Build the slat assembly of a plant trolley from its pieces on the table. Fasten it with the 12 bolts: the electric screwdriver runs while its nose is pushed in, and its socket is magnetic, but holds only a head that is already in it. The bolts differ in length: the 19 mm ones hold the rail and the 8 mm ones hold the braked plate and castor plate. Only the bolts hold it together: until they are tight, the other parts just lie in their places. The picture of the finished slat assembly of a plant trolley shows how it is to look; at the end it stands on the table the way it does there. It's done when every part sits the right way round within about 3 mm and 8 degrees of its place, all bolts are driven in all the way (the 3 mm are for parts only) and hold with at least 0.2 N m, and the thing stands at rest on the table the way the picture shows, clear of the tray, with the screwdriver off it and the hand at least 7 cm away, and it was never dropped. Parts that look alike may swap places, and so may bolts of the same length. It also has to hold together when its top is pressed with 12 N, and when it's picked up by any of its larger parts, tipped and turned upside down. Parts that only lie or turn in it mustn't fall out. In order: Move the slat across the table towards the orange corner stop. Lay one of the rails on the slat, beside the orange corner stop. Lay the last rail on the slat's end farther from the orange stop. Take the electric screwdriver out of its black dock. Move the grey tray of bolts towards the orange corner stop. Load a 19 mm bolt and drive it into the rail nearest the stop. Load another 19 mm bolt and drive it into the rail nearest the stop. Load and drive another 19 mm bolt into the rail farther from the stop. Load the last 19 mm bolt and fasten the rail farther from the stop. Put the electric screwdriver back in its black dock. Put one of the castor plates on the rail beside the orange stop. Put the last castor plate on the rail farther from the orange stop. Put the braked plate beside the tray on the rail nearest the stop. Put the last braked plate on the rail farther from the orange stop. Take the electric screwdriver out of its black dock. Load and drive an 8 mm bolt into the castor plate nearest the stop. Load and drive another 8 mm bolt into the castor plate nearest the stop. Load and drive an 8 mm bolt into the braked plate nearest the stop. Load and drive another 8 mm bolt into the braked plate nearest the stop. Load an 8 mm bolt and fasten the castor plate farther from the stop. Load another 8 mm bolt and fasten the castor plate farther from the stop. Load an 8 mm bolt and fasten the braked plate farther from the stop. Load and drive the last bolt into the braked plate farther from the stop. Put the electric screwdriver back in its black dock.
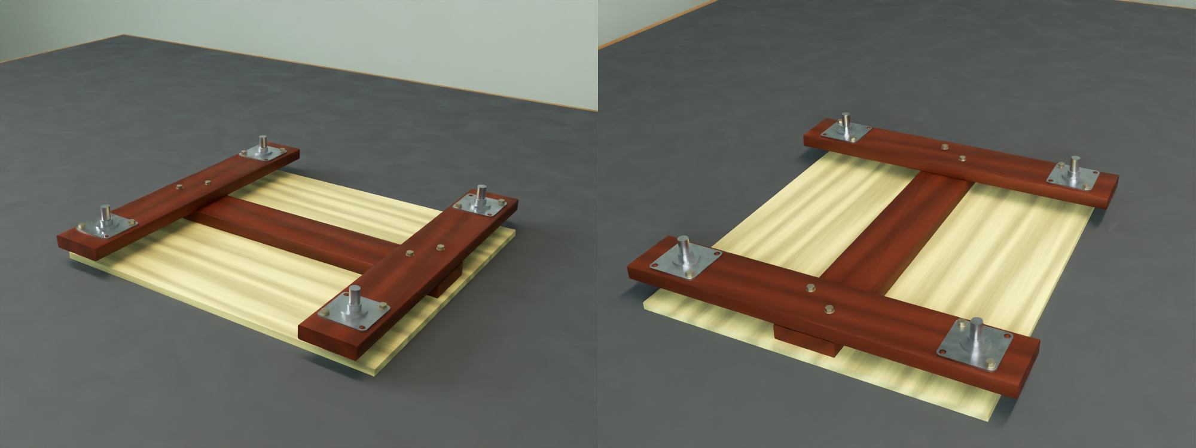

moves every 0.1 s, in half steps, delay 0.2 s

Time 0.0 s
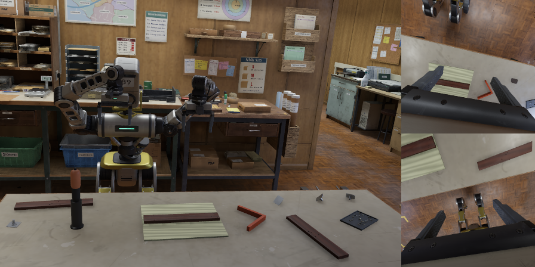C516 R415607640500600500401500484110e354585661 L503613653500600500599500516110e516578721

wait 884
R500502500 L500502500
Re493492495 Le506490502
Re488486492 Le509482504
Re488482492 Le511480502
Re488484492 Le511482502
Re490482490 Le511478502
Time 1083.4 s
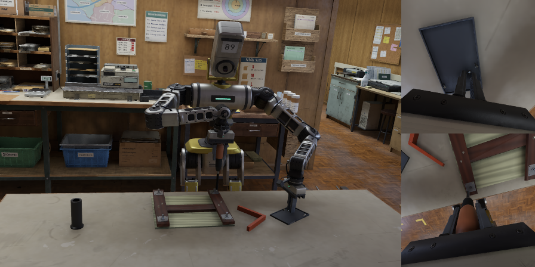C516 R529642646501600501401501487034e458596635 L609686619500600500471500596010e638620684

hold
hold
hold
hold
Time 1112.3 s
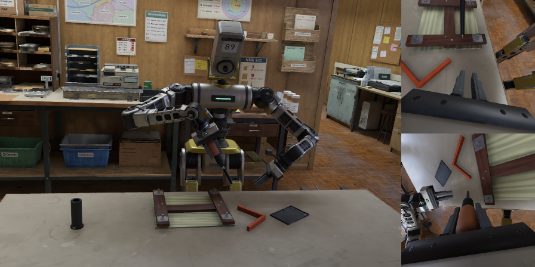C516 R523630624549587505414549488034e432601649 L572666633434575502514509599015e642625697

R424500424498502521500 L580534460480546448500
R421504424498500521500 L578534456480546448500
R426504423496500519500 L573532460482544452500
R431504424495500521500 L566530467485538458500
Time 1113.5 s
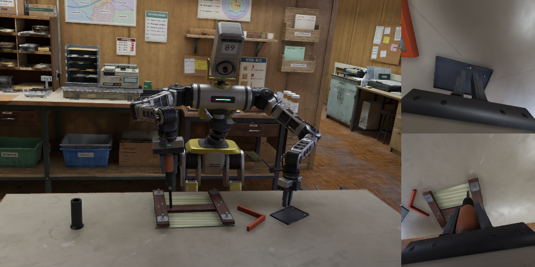C516 R477633575507600502401507487034e443589640 L603680617500600499574501567015e638618681

R486500485 L499500502
R495498494499500502500
R500498500
hold
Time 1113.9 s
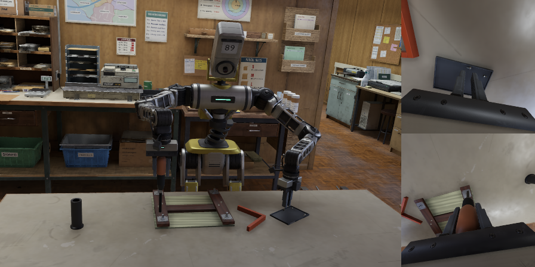C516 R471633570501600501401501487034e448587637 L603680618500600499574501567015e638618681

hold
hold
hold
hold
hold
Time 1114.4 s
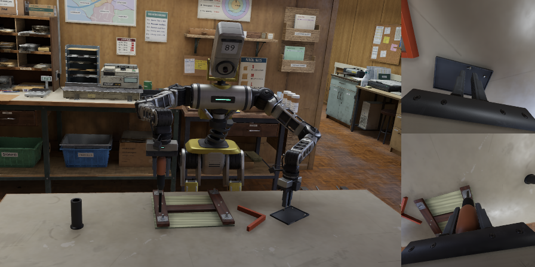C516 R471633570501600501401501487034e448587637 L603680618500600500574501567015e638618681

hold
hold
hold
hold
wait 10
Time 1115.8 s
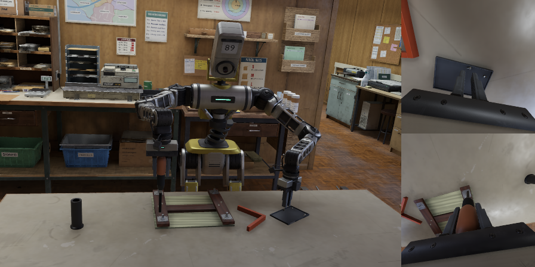C516 R471633570501600501401501487034e448587637 L603680618500600500574501567015e638618681

hold
hold
hold
hold
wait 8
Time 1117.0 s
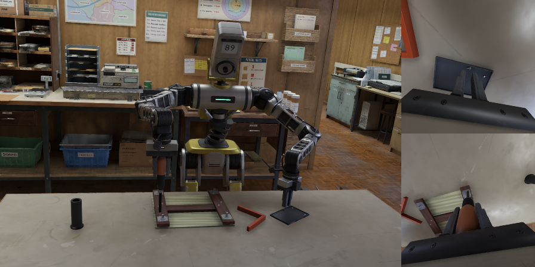C516 R471633570501600501401501487034e448587637 L603680618500600500574501567015e638618681

hold
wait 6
L499508502
L498518503500498500500
L498526503
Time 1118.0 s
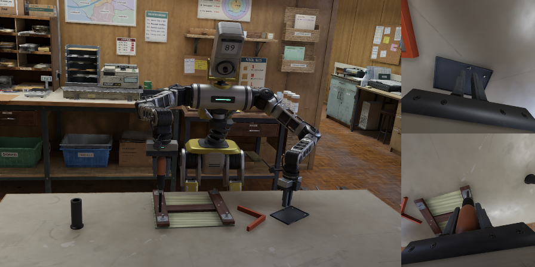C516 R471633570501600501401501487034e448587637 L603680618500600500574501567015e638618681

L499526502
L500520500
L500514500
L500510500
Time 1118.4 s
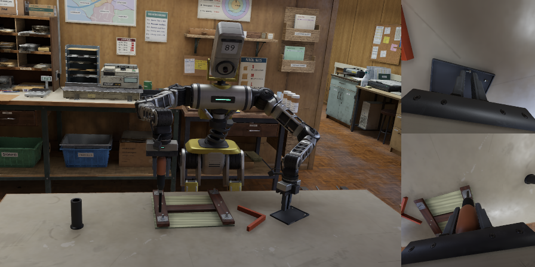C516 R471633570501600501401501487034e448587637 L603685618500600500574501568015e637620681

L501506498
hold
hold
hold
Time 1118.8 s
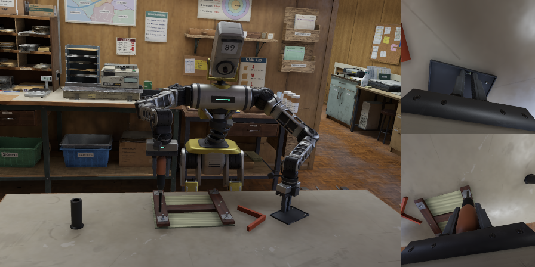C516 R471633570501600500401501487034e448587637 L603686618500600500574501568015e636620681

hold
hold
hold
hold
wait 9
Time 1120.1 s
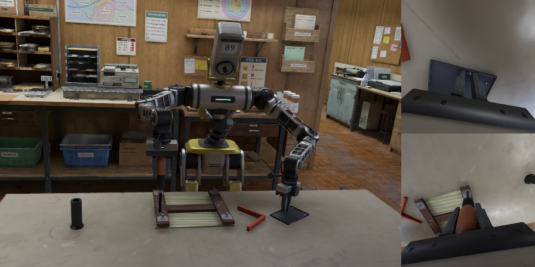C516 R471633570501600500401501487034e448587637 L603686618500600500574500568015e636620681

hold
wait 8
L501504498500500500485
hold
hold
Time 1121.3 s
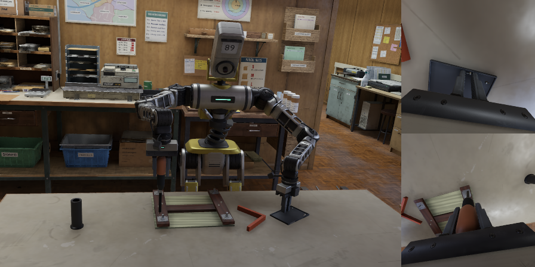C516 R471633570501600500401501487034e448587637 L603686618500600500574500568015e636620681

hold
L502502501
L503496499
L508492498
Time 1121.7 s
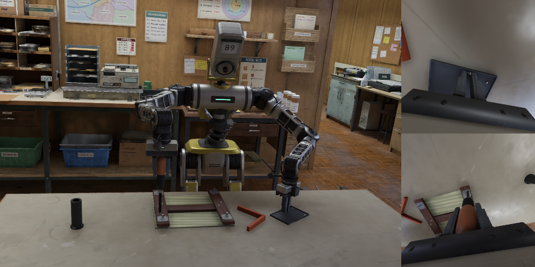C516 R471633570501600500401501487034e448587637 L603686618500600500574500568010e636620681

L516492494
L519500494
L513508495
L505508496500500500515
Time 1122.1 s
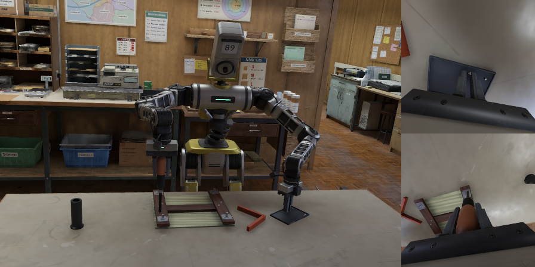C516 R471633570501600501401501487034e448587637 L605685617500600500574500568010e637620681

L500504500500500500505
hold
hold
L501500503500498500500
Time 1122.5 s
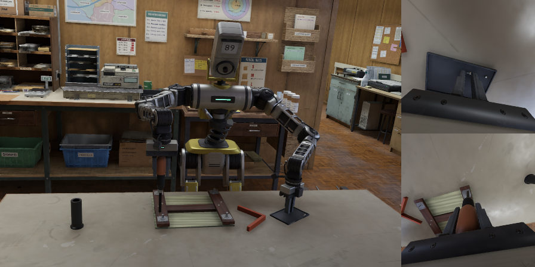C516 R471633570501600500401501487034e448587637 L606686616500600500574500568015e637620681

L501494503500496500500
L502488501500486500500
L501484498500468500503
L498484499500446500496
L497488498500424500500
